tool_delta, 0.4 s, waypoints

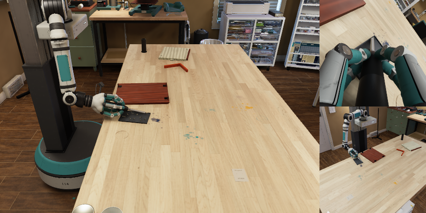R -198 693 1145, 94 31 15, 11 15 -98, 25, tips 0 -20 146, 17 -5 146, 12 16 146, -13 18 146, -21 -7 146. Base. Camera 1505, 0 52 86, 100 0 0

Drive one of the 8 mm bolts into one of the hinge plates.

R503501508500500500485t498527483i465511471m480474478r521467471l535510473 B500500500
